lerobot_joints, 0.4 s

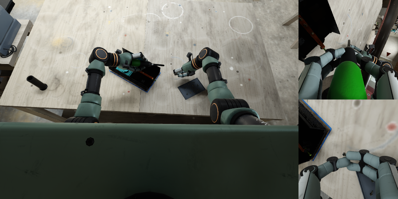R joints 27 3 50 32 -72 70, 571 -166 61, 12 45 -89, 20 -89 -42, 0, tips 0 -5 128, 12 5 129, -12 4 130. L joints 14 -2 76 53 -73 110, 563 38 184, 28 -78 -55, 32 -46 83, 20, tips 0 21 145, 12 -14 146, -12 -17 146. Torso joints 855. Base. Camera 111 0 830, 36 0 -93, 1 -100 0
{"right_j1.pos": 26.5, "right_j2.pos": 3.4, "right_j3.pos": 50.3, "right_j4.pos": 31.5, "right_j5.pos": -72.4, "right_j6.pos": 70.1, "right_grip.pos": 0, "right_thumb_x.pos": 0.0, "right_thumb_y.pos": -5.3, "right_thumb_z.pos": 128.2, "right_index_x.pos": 11.5, "right_index_y.pos": 4.5, "right_index_z.pos": 129.4, "right_middle_x.pos": -11.5, "right_middle_y.pos": 4.1, "right_middle_z.pos": 129.8, "left_j1.pos": 14.2, "left_j2.pos": -2.2, "left_j3.pos": 76.4, "left_j4.pos": 52.6, "left_j5.pos": -73.3, "left_j6.pos": 110.2, "left_grip.pos": 16, "left_thumb_x.pos": 0.0, "left_thumb_y.pos": 21.3, "left_thumb_z.pos": 144.7, "left_index_x.pos": 11.5, "left_index_y.pos": -14.4, "left_index_z.pos": 145.9, "left_middle_x.pos": -11.5, "left_middle_y.pos": -16.9, "left_middle_z.pos": 146.0, "t1.pos": 855.0, "forward.pos": 0.0, "left.pos": 0.0, "turn_left.pos": 0.0}

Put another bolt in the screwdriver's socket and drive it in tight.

{"right_j1.pos": 28.9, "right_j2.pos": 2.4, "right_j3.pos": 43.0, "right_j4.pos": 44.8, "right_j5.pos": -60.9, "right_j6.pos": 26.4, "right_grip.pos": 0, "right_thumb_x.pos": 0.0, "right_thumb_y.pos": -4.1, "right_thumb_z.pos": 127.5, "right_index_x.pos": 11.5, "right_index_y.pos": 3.7, "right_index_z.pos": 129.1, "right_middle_x.pos": -11.5, "right_middle_y.pos": 2.1, "right_middle_z.pos": 128.7, "left_j1.pos": 14.2, "left_j2.pos": -2.1, "left_j3.pos": 76.6, "left_j4.pos": 52.6, "left_j5.pos": -73.4, "left_j6.pos": 110.3, "left_grip.pos": 4, "left_thumb_x.pos": 0.0, "left_thumb_y.pos": -9.5, "left_thumb_z.pos": 129.4, "left_index_x.pos": 11.5, "left_index_y.pos": 9.6, "left_index_z.pos": 134.8, "left_middle_x.pos": -11.5, "left_middle_y.pos": 11.1, "left_middle_z.pos": 132.0, "t1.pos": 855.1, "forward.pos": 0.0, "left.pos": -0.1, "turn_left.pos": 0.0}
